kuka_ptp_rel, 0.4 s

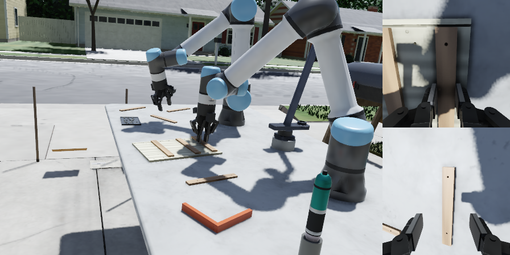R joints -18 3 126 116 105 41, 434 -466 91, -30 -19 -94, 78 51 -35, 62. L joints 45 23 112 137 90 144, 361 -61 38, 3 -1 -100, -99 -16 -2, 23. Camera 846 1185 443, -31 -91 -26, -95 31 7

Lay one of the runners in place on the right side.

L: PTP_REL {A1 0.00, A2 0.28, A3 0.11, A4 0.39, A5 0.00, A6 0.00}
L: GRIP(22.8)
